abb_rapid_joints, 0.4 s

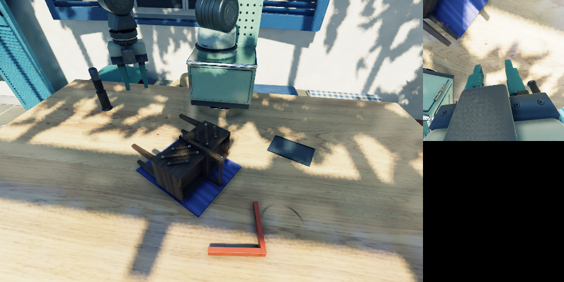R joints 32 20 -8 132 6 28 -70, 269 -247 221, 0 0 -100, 44 -90 0, 43. Camera 816 61 502, -74 -9 -66, -14 99 1
MoveAbsJ [31.6,19.9,-8.2,132.0,5.7,28.5,-70.4], vmax, fine, tool0;
g_MoveTo 42.7;

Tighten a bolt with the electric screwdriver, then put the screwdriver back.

MoveAbsJ [44.7,21.6,-11.1,127.4,7.5,31.4,-79.2], vmax, fine, tool0;
g_MoveTo 47.2;
